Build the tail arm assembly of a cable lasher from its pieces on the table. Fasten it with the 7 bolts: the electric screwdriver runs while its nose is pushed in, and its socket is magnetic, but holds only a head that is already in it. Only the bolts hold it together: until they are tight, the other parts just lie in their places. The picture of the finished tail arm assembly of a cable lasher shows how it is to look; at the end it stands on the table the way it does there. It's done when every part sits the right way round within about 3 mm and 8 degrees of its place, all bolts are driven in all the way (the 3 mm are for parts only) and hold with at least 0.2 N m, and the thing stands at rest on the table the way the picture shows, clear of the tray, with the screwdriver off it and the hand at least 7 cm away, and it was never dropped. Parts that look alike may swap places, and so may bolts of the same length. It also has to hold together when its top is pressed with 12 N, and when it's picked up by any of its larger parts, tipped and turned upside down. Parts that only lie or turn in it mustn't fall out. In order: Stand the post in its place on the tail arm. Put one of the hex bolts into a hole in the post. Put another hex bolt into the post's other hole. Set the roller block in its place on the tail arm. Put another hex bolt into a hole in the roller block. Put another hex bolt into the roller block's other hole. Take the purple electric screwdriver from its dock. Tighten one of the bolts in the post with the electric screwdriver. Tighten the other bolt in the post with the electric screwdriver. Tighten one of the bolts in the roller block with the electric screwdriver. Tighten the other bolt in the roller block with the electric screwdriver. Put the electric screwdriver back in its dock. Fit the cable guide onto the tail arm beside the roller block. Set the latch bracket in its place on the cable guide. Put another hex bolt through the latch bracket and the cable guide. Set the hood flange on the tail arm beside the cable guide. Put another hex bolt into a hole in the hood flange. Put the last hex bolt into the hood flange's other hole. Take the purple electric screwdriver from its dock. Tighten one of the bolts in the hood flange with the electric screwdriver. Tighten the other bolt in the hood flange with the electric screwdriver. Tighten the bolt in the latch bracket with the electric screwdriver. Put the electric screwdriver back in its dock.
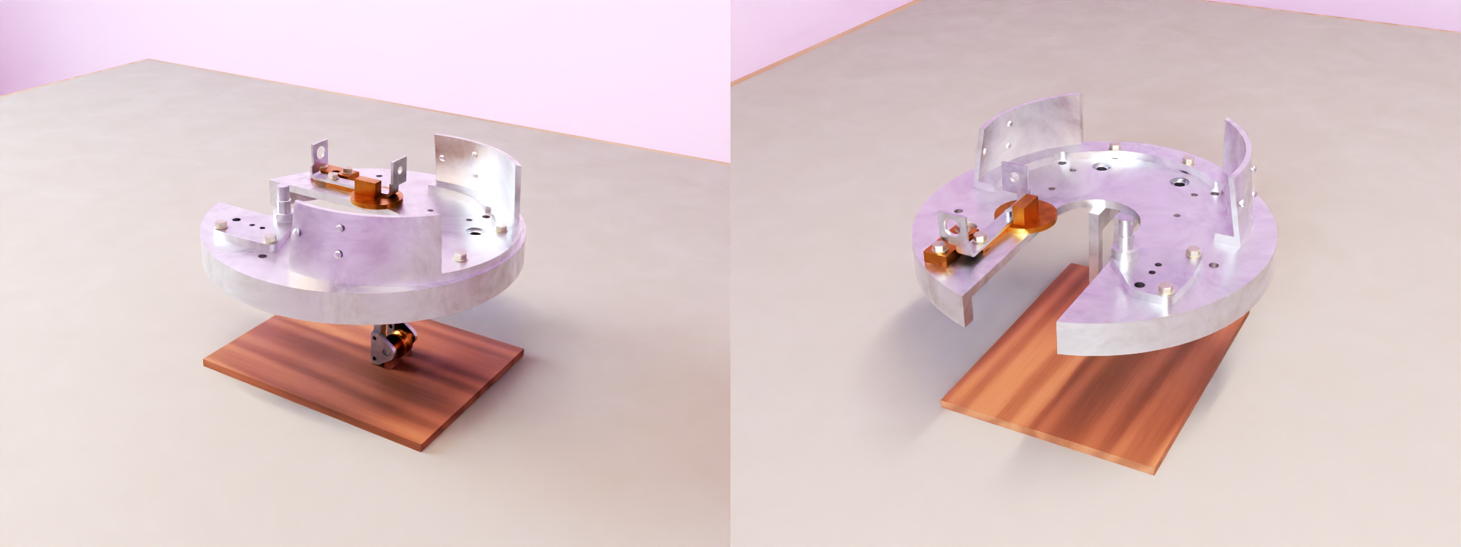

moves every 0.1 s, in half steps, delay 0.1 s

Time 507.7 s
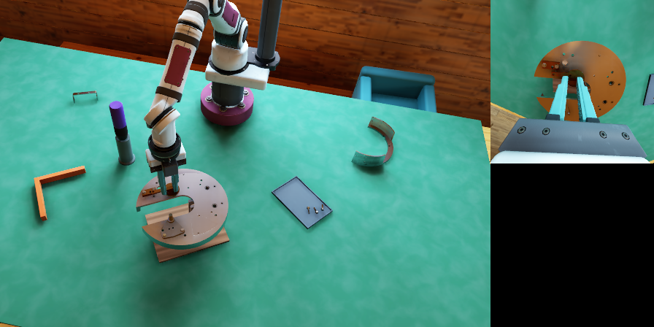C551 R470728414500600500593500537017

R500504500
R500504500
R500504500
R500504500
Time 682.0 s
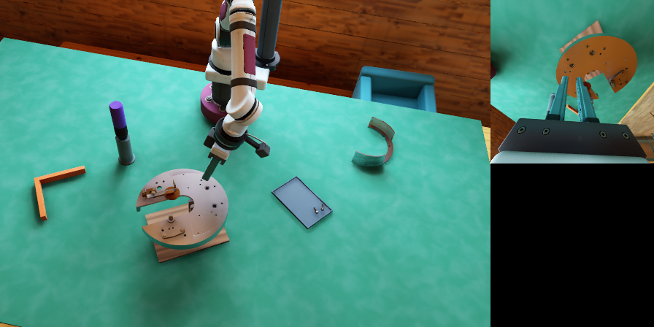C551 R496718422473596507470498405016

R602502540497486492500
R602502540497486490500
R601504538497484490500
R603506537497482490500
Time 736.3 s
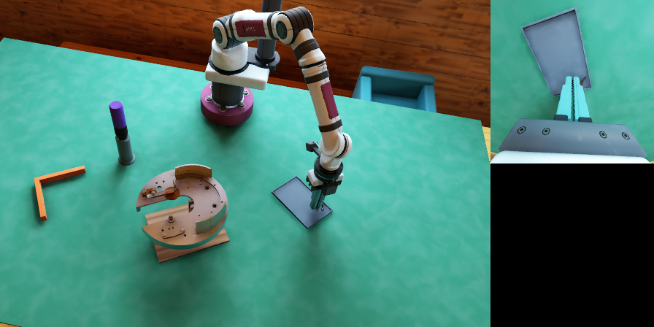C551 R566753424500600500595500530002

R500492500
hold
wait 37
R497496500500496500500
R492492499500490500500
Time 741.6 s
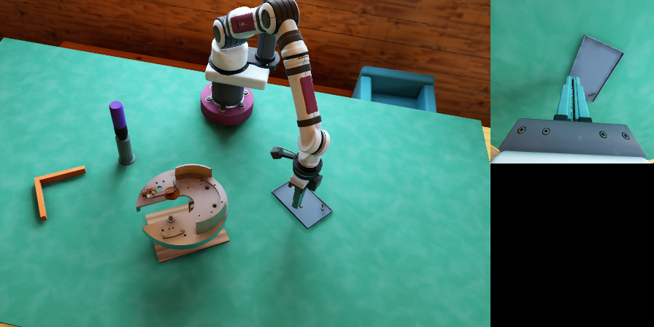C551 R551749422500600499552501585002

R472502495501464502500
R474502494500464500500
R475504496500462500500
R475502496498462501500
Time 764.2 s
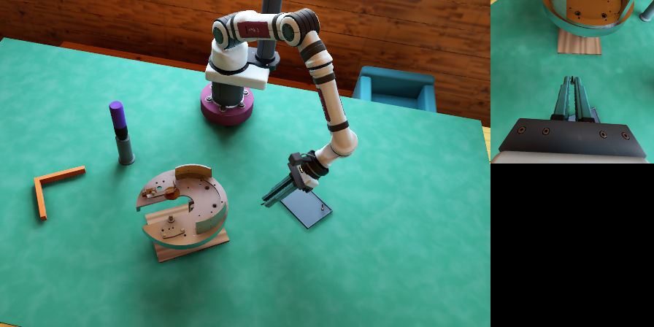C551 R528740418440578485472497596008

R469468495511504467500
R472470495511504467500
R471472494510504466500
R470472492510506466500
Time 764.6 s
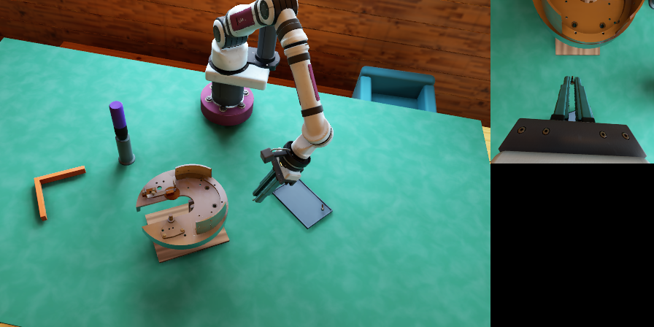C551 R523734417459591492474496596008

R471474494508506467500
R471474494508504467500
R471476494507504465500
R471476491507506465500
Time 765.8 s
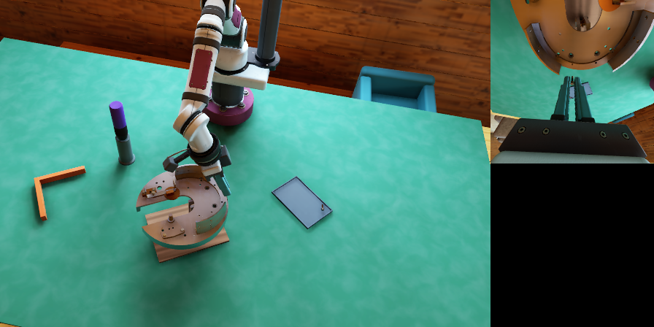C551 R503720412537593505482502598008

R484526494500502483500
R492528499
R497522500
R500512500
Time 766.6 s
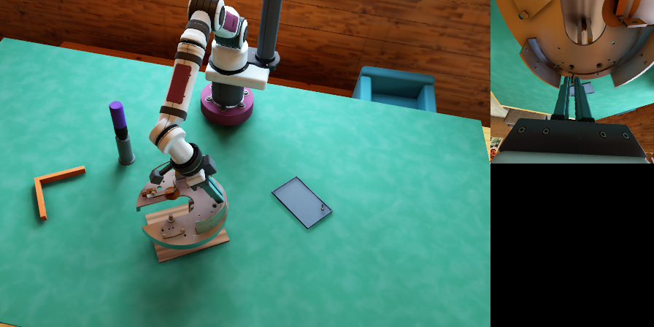C551 R500726411544590504484503599008

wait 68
R501500502
R503500500502500499500
hold
R502500499500498500500
R502504499
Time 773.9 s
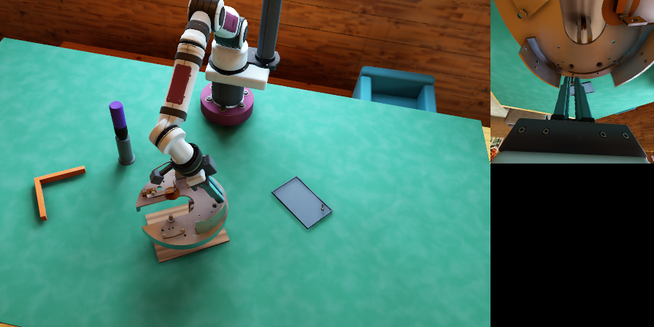C551 R501726411544589505484502599008

R500506500
R500508500
R500506500
R500504500
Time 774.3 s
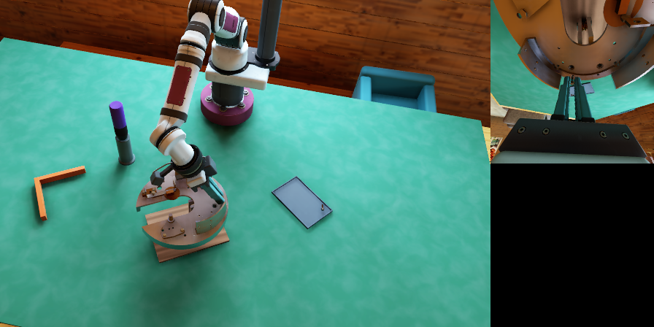C551 R501727411544590505483503599008

R500504500
R500506500
hold
R500508500500500500500
hold
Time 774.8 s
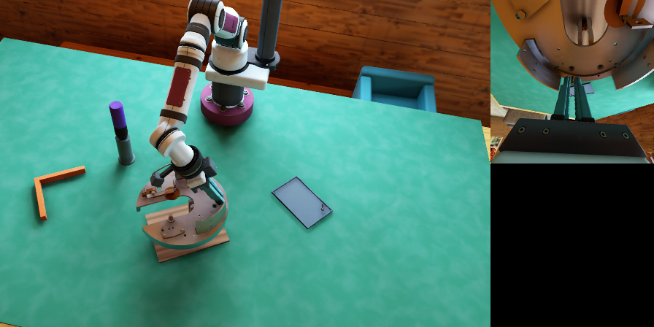C551 R501728411545589505483503599008

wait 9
R500506500
R500504500
hold
R498504501
hold
R501502502
hold
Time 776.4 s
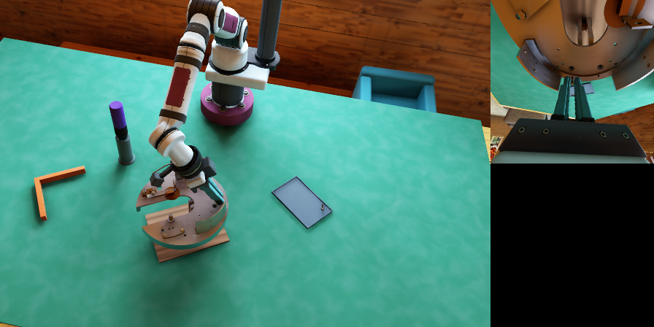C551 R501728411545589505483503599008

R501504502
R502502499
R500502497
hold
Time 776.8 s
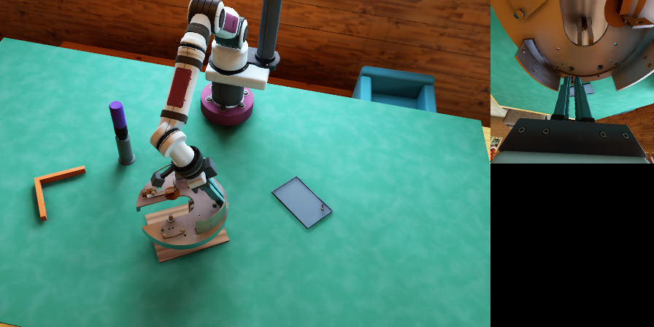C551 R501728411544589505483502599008

R499502498
R499504498498502501500
hold
R500502500500500503500
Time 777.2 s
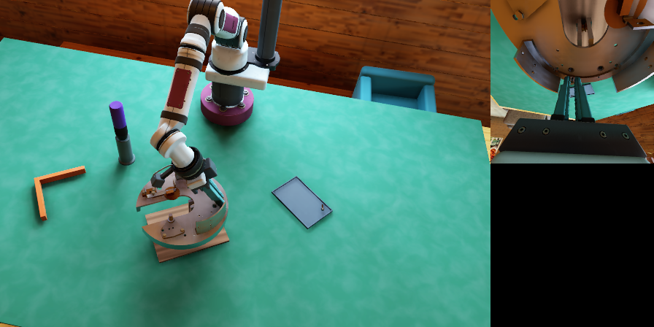C551 R501729411544590505484503599008

R500502500
R500504500
hold
R499504498500500503500
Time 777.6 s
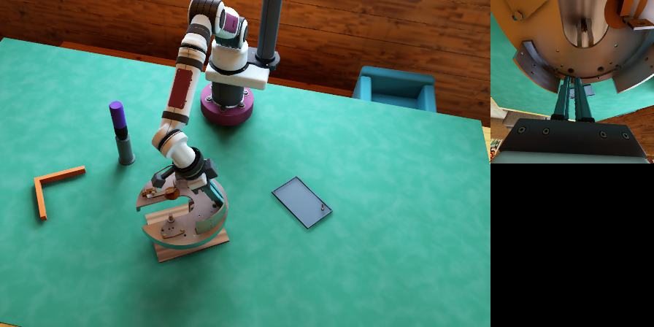C551 R501730411543590505484503599008

R499504498
R499504498
R500504500498500501500
R500506500
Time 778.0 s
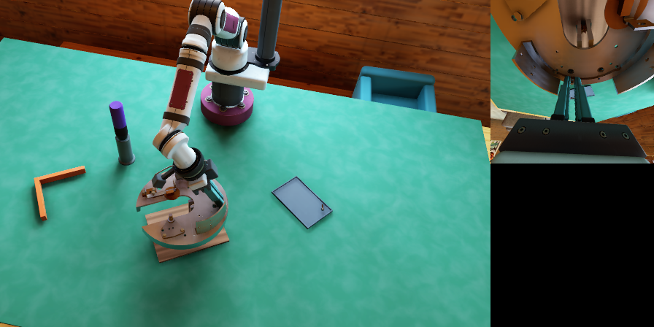C551 R501730411542590505484502599008

R499504498500500503500
hold
R498502501
hold
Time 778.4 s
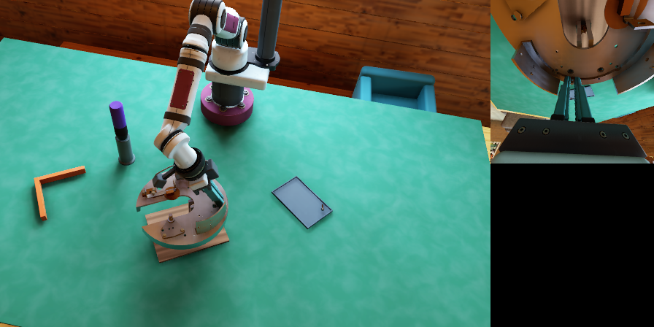C551 R501730411542591505483502599008

R498504501
R500500500500500500500
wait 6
R500500500500500500514
R500500500500500500508
hold
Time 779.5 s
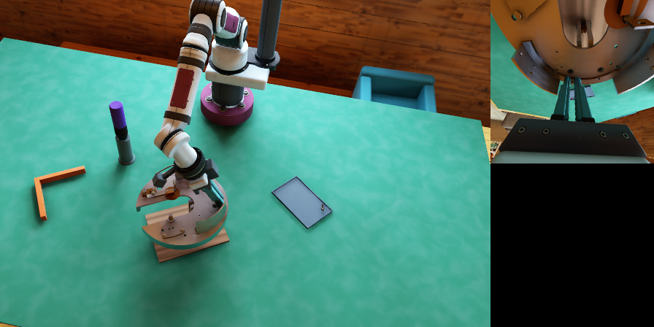C551 R501730411542591504484503599008

hold
hold
R496492501
R490478500
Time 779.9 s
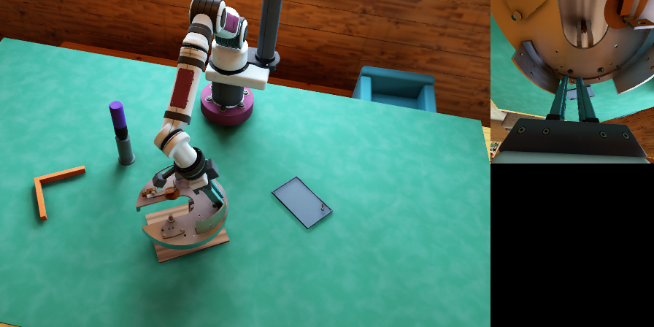C551 R501730411542591505484503599016

R486468498
R483464497
R486472498
hold
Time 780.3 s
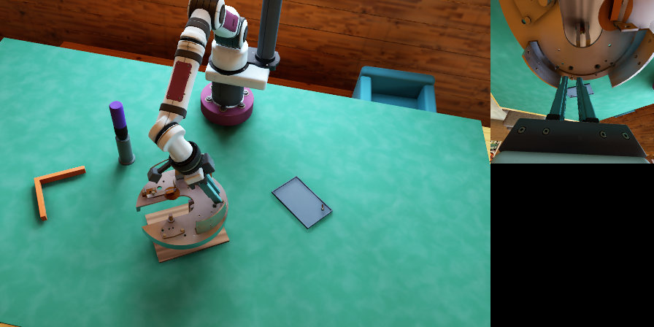C551 R498723411542591504484503599016

R497498500
hold
R500500500
hold
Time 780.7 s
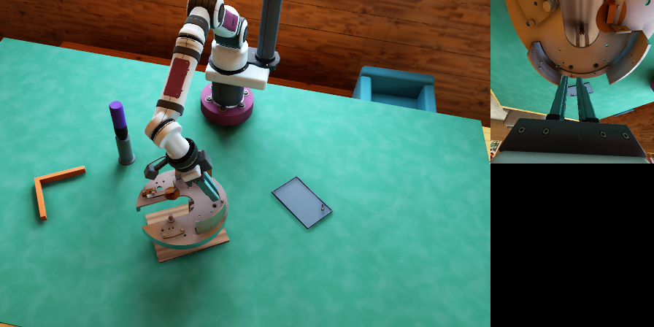C551 R498722411542591504484503599016

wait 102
R500498500
R503484500500498500500
R510468503498496504500
R525464507495490511500
R540470511492482516500
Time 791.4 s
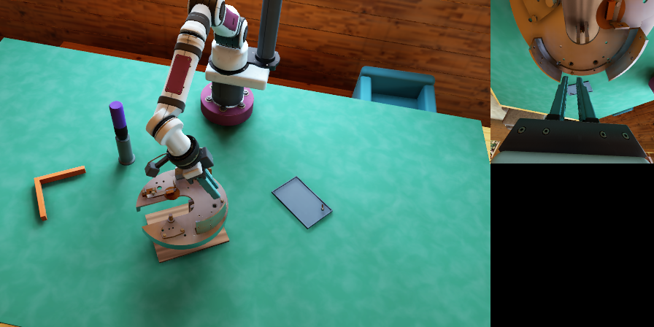C551 R499718411540592504481504598016

R550486516490476520500
R553502519489474523500
R554512518488474521500
R554516518488474521500
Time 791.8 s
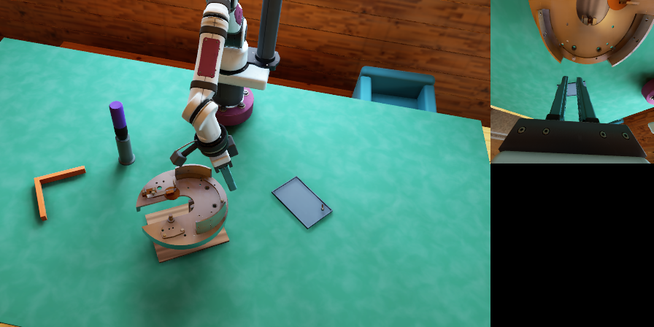C551 R510716415524597502464507593016

R554516518486474522500
R553516516485474520500
R553518516484474519500
R550520516484474519500
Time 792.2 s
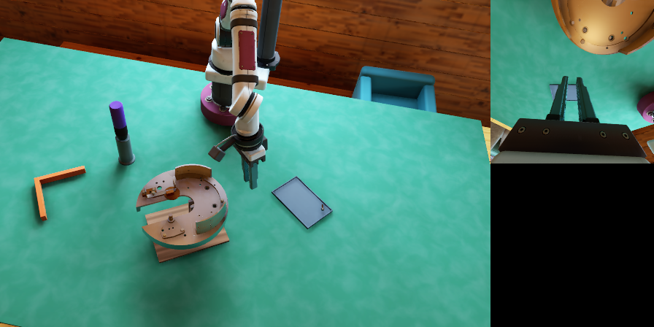C551 R521720418509599495446509583016

R550520516482474520500
R552520514481474518500
R551520513483474517500
R551520513483474517500
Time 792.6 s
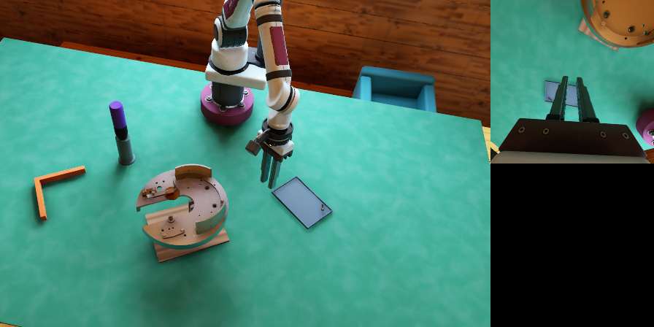C551 R532725422496598482429510570016

R554520513482474516500
R554520513480474517500
R553520512479474515500
R553520512480474514500
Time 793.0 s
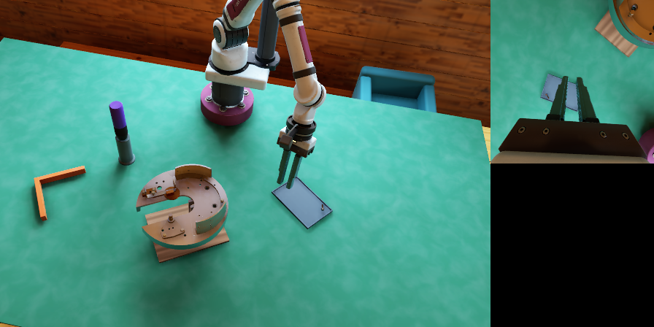C551 R541729424488594469417508556016

R554520513480474514500
R555520512478474513500
R558522513478474513500
R561526513477472512500
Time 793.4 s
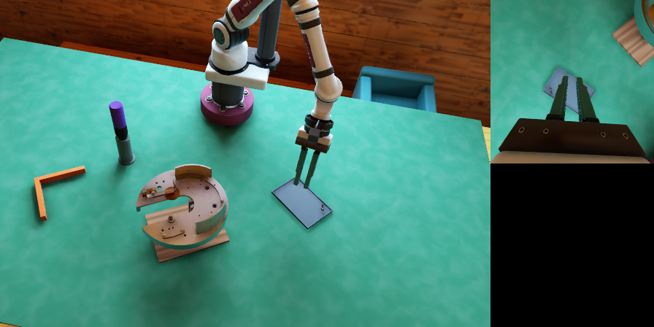C551 R554734427486585450407505535016

R558534513478472511500
R558542513478474511500
R550548511480480507500
R537552508485484503500
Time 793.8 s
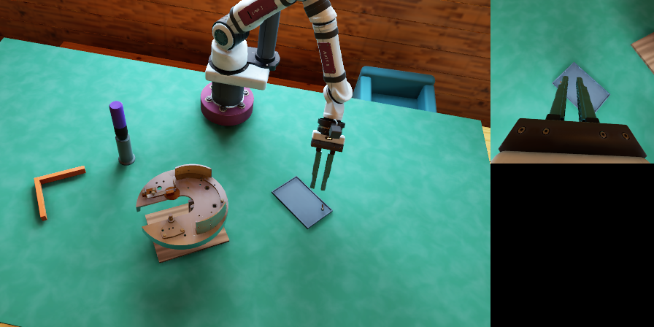C551 R565741430489576436402501518016

R522546504
R508534501498496501500
R500518500
hold
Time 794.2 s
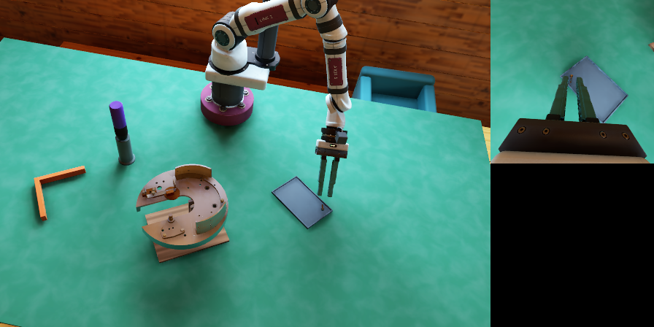C551 R570751431492571430401499511016

hold
hold
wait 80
R502500499
R502510489
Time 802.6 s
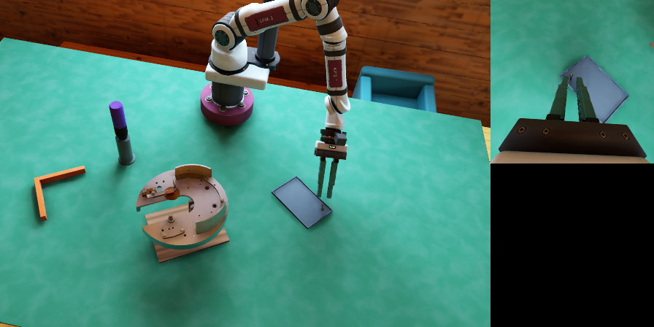C551 R570751431492571430401499511016

R502522479499498498500
R501526474
R501522477500498500500
R498516484
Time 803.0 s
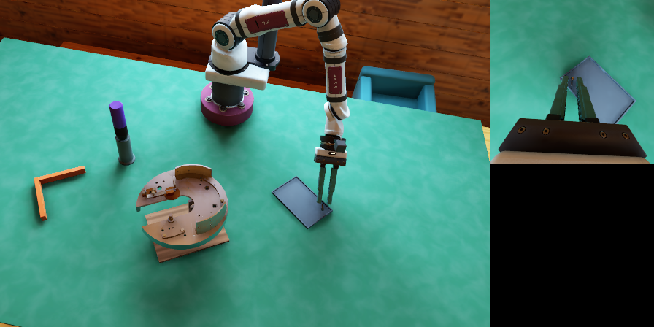C551 R570756426493571430401500510016

R499510491
R500508493
R500506493
hold
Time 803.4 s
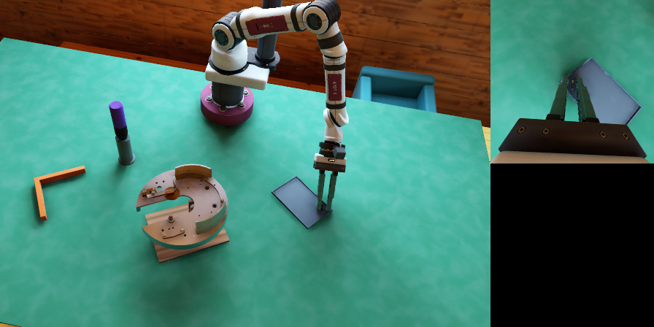C551 R570758425493571430400500510016

R499506496500500500484
hold
hold
hold
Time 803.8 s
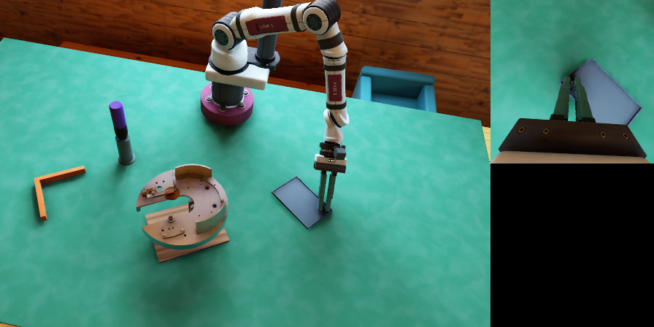C551 R570758424493571430400500510008

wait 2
R499504498
R499498498
R499488498
R500474500
R500466500
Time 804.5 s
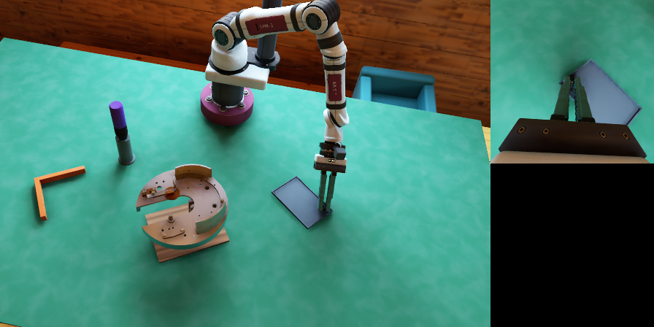C551 R570757424493571430400500510008

R500476500
R500490500
hold
hold
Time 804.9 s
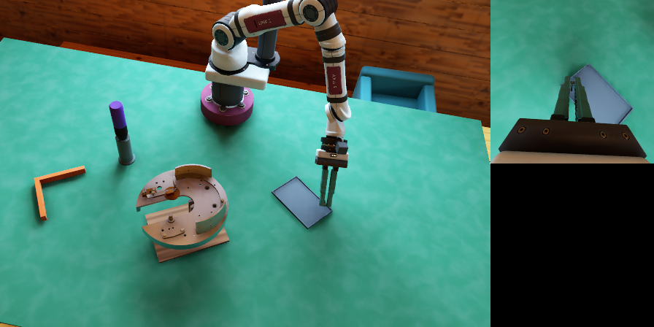C551 R570752424493571430400500510008

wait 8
R499498498499504498500
R496494498498508497500
R493492497497516495500
R489492495494524492500
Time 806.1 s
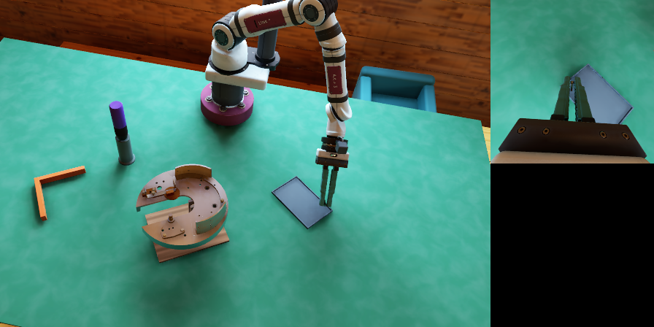C551 R570751424491571430401502514008

R488494494495530489500
R488494494495534489500
R488494494493536490500
R487496495492536489500
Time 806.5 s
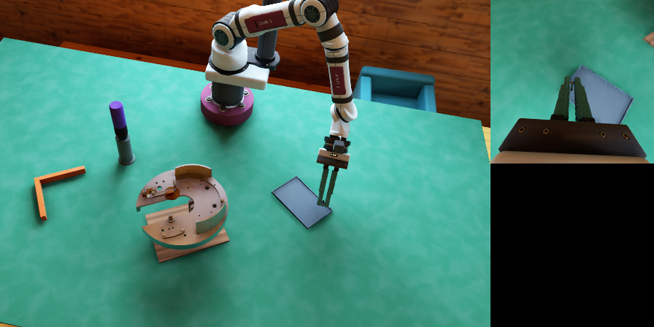C551 R568750423480569430407510536008

R487496495492536489500
R487496495493536487500
R485498496495536489500
R484498494493536490500
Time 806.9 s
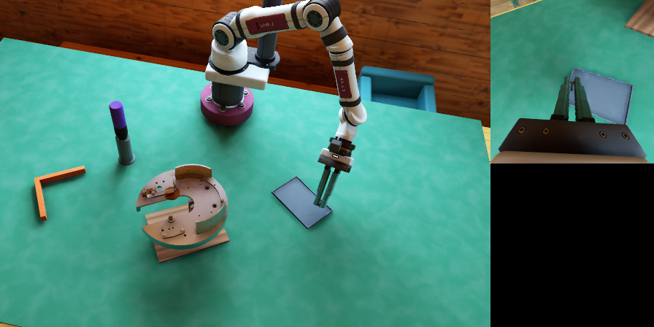C551 R565749422468568434421520558008

R487498495493536490500
R487498495493534490500
R485498496493534490500
R488498497492536489500
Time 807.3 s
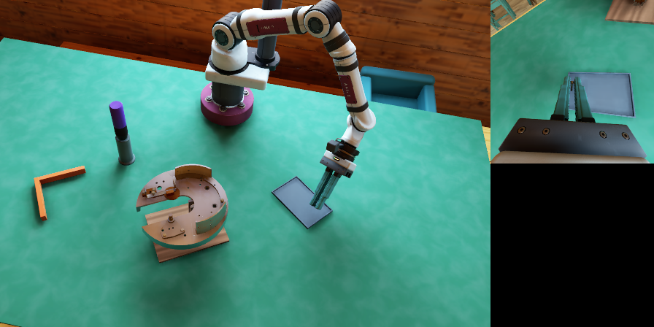C551 R562749420456567440441528575008

R488500497493536490500
R486500498493536490500
R488498497495536489500
R488500497495536489500
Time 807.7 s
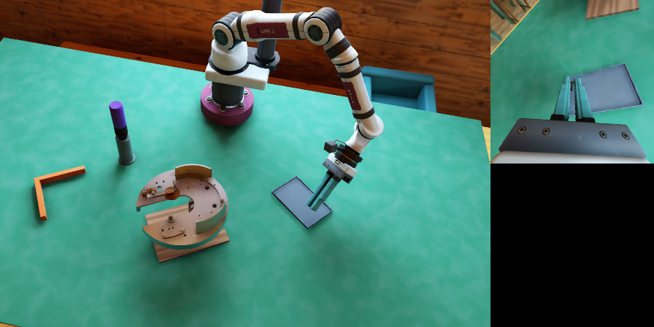C551 R560749420448568449462535586008

R487500495494536492500
R488500497494536492500
R487500499493536490500
R487500499493536490500
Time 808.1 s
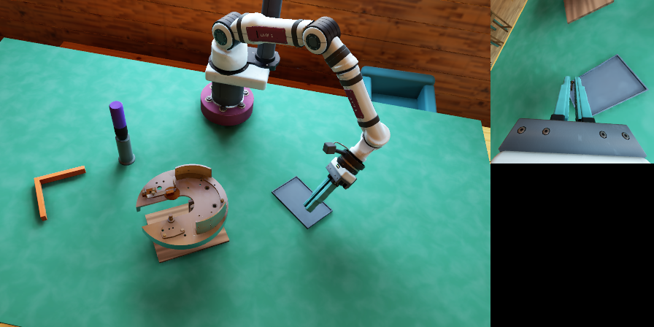C551 R558748419440571463493541591008

R488500497496536491500
R489502495496536491500
R490502497496536491500
R489502498496536491500
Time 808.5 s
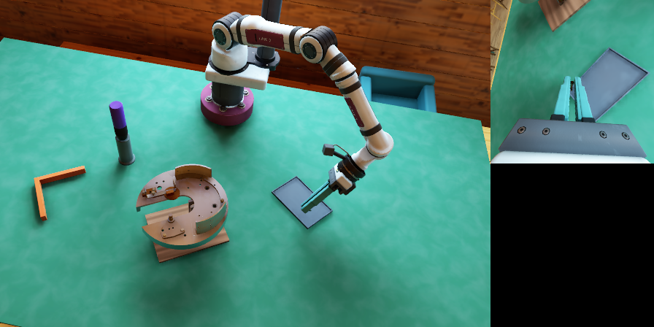C551 R555749418437574477520544587008

R489502498496536491500
R490500497496536491500
R490502497497536492500
R490502497497538492500
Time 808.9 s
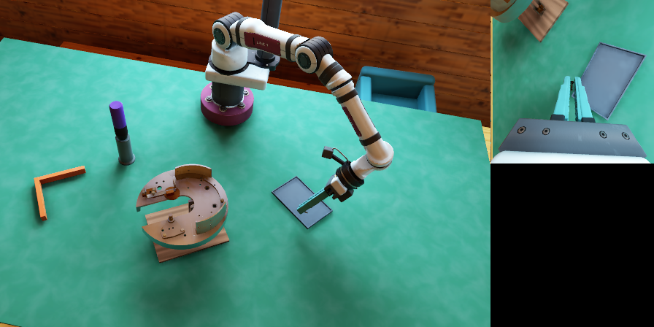C551 R553749417438578492546544577008

R490502497497538492500
R490502497497536492500
R490502497499536491500
R493502497499536491500
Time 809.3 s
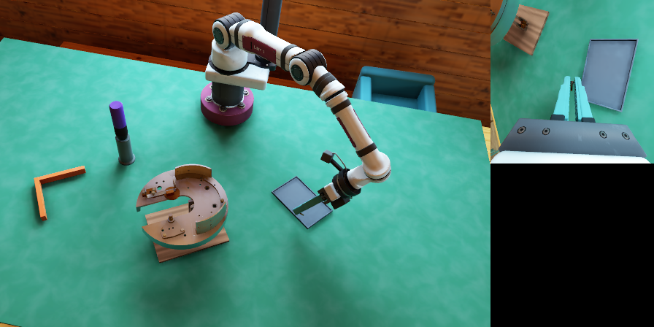C551 R552749416443581508568542560008

R492502496499536491500
R492502499499538491500
R492502499500538490500
R492504499500536490500
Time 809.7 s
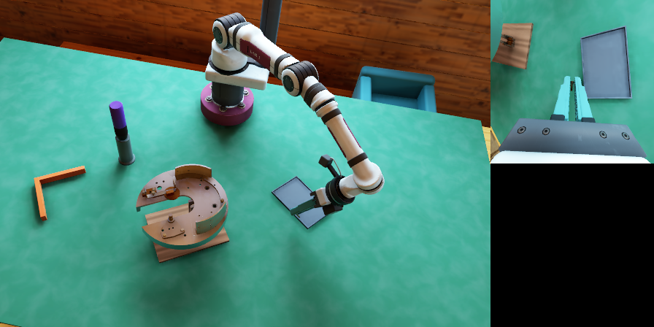C551 R550749415452585522584537539008

R492502499500536490500
R491502501500536490500
R490502503502536489500
R491502501503538490500
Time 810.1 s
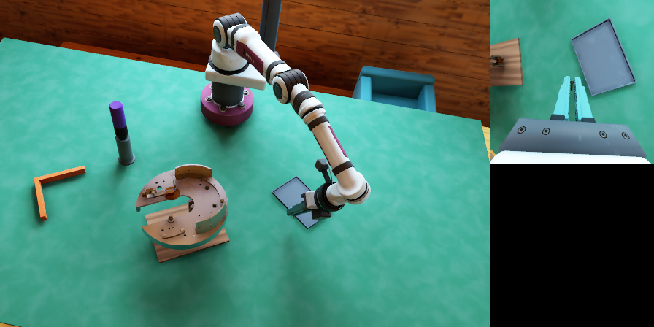C551 R548750415464588532593531518008

R493502500503538490500
R493502497502536489500
R494502495503536488500
R494502495503536488500
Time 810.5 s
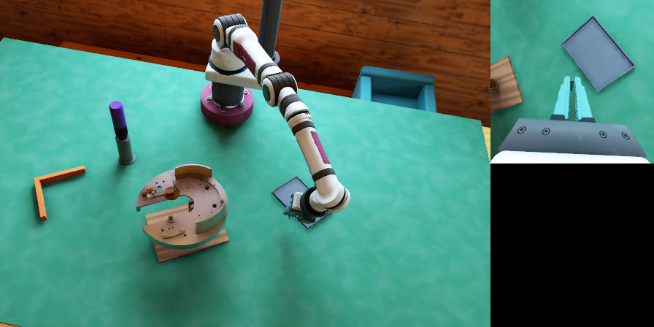C551 R546750414484589542597523489008

R495502493503536488500
R496500491505536487500
R497502490505534487500
R496502488505534487500
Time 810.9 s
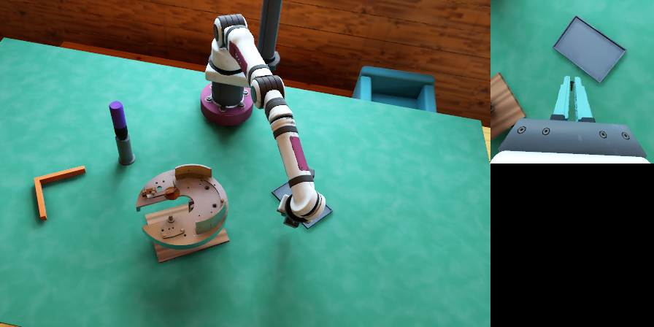C551 R545750413502588547593516467008

R495502486507534485500
R496502483506534484500
R497502485506534484500
R496500483507534483500
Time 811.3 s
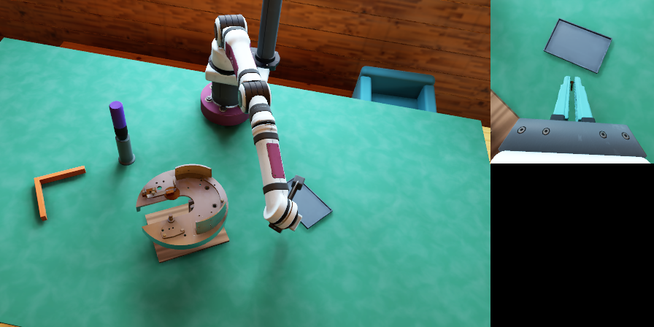C551 R543751409526584547581508442008

R496502483507534483500
R494504485507534483500
R495504486507532483500
R493506487506528481500
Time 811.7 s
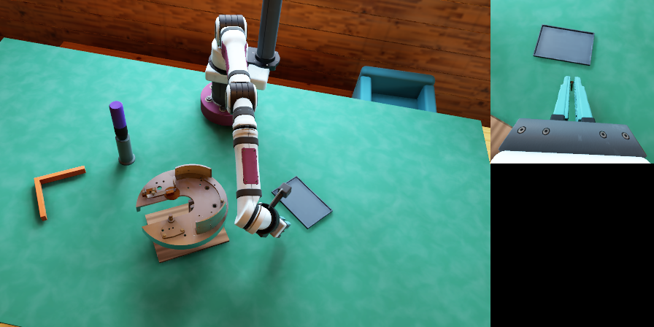C551 R542751406547577543565502424008

R494514492504522485500
R497524495503514490500
R498526497
R499520498
